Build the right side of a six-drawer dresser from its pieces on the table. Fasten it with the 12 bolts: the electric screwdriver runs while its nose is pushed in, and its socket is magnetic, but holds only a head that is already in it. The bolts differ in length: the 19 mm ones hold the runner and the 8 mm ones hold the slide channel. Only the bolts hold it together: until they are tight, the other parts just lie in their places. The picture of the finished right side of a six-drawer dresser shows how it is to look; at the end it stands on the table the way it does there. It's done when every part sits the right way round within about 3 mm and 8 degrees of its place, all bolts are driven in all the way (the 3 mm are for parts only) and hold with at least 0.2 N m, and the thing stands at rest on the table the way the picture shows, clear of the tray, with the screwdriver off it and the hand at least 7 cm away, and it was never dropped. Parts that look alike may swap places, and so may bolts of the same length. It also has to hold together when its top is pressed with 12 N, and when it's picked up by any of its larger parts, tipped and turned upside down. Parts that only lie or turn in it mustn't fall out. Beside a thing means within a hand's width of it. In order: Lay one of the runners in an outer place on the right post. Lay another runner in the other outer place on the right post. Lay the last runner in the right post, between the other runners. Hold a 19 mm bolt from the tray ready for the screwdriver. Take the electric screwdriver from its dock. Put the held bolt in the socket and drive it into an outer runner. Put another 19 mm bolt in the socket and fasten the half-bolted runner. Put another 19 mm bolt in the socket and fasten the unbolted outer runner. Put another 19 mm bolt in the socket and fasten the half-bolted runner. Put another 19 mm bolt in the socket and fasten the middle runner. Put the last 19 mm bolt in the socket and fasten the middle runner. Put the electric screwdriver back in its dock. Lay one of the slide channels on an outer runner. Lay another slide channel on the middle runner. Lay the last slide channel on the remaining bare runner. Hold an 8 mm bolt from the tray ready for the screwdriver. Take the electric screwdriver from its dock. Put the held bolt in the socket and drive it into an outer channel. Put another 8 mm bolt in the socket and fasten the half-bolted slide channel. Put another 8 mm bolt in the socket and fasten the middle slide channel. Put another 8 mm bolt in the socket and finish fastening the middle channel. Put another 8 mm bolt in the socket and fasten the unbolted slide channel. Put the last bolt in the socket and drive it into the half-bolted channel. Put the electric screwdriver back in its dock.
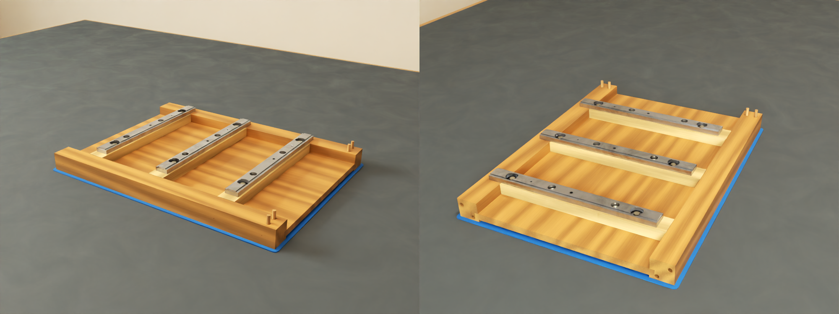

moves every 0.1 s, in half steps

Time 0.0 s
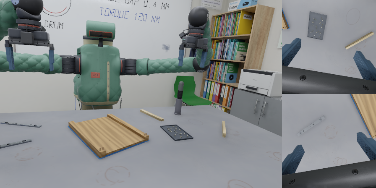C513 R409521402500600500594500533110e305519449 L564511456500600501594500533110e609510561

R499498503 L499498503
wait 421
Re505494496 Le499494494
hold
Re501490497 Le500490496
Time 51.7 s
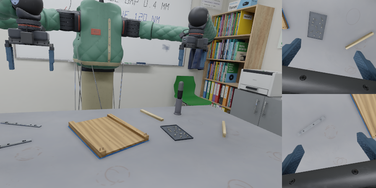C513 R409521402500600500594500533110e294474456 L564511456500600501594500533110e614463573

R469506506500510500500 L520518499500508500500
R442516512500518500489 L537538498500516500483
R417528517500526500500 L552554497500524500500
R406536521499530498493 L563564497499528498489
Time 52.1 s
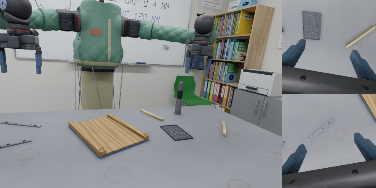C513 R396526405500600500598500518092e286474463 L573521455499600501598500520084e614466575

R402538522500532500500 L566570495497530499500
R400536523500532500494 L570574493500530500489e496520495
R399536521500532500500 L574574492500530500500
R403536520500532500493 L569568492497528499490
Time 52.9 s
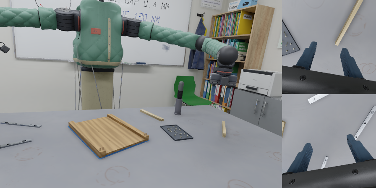C513 R353542412500600500596500471066e258468491 L603552451499600501597501476041e613475577

R405534519500532500500 L563570492497528499500e489524472
R401536520500534500493 L558568492499526498500
R404534521500532500500 L537552494499516498500
R399536521500532500494 L519540498499508498500
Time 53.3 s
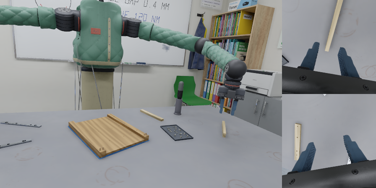C513 R333551416500600500586500449053e249463505 L613566450499600501592501461040e612479573

R399536519500532500500 L506520499
R396536519498532501493 L501504502500502500503
R403534520498532501500
R405532519500532500494
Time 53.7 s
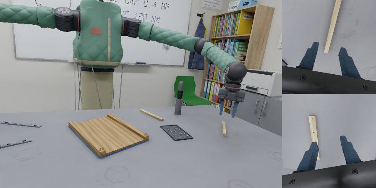C513 R311559420500600500571500430040e244456515 L613567450500600501591501459043e611480573

R406530516500530500500 L500500500500498500495
R414530514500528500500
R440532513500520500500 L501498502
R467528509501510502500e501514497
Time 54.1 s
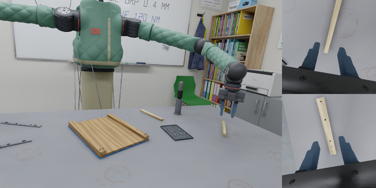C513 R295566422500600500558500419040e241452521 L613567450500600501592501460038e611481573

R487514506499504503500 Le497502488
R497502504498502501503
hold
R501498502500500500497
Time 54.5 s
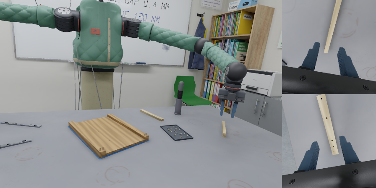C513 R294568422500600500557500418043e241453522 L613568450500600501592501460038e611480572

hold
hold
hold
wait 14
R502502504
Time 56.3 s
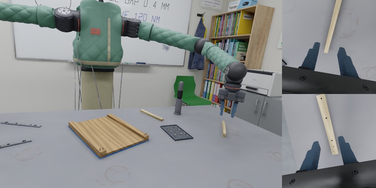C513 R294568422500600500557500418038e241453522 L613567450500600501592501460038e611480573

R504526503
R503554501500498500500
R500574500
R500578500
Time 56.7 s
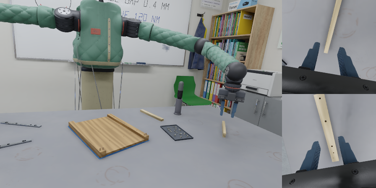C513 R294579422500600500558500418038e243457518 L613568450500600501592501460038e611480572

R499562503
R500540504
R500516504
R502502504
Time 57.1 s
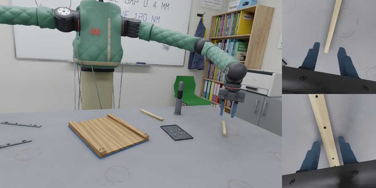C513 R294589422500600500558500418038e245461514 L613567449500600501592501460038e611480573

hold
hold
hold
hold
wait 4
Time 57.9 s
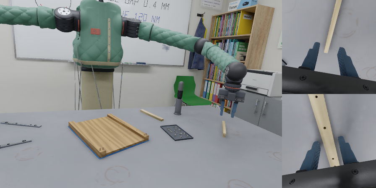C513 R294589422500600500558500418038e245461514 L613567450500600501592501460038e611480573

hold
hold
R501496502500500500462
hold
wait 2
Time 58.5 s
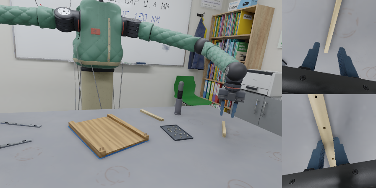C513 R294589422500600500558500418020e245461514 L613567450500600501592501460038e611480573

hold
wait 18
R502484504
R500458504
R512436506
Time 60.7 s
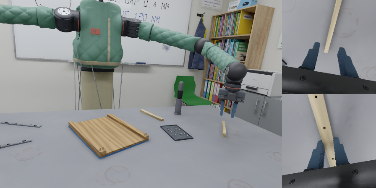C513 R294584422500600500558500418020e244460516 L613568449500600501592501460038e611480573

R535424508
R561436513500498500500
R585460515
R601482516502498499500
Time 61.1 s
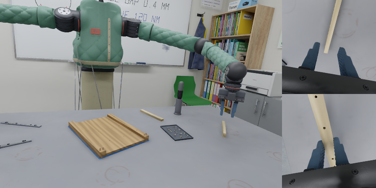C513 R308573425500600500558500419020e243457517 L613567450500600501592501460038e611480573

R605494516
R606496518
R602496520499498498500e525534450
R602494523501498497500
